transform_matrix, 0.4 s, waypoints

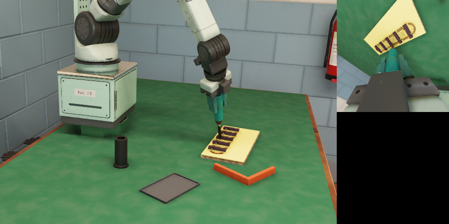R 438 -75 163, 6 45 -89, -54 -74 -41, 34. Camera 577 -1385 552, -21 93 -31, 97 24 4
matrix: 0.840 -0.539 0.062 0.438 -0.506 -0.736 0.450 -0.075 -0.197 -0.410 -0.891 0.163; gripper: 0.034

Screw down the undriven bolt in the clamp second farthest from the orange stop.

matrix: 0.889 -0.456 0.039 0.444 -0.439 -0.826 0.353 -0.054 -0.129 -0.331 -0.935 0.185; gripper: 0.000
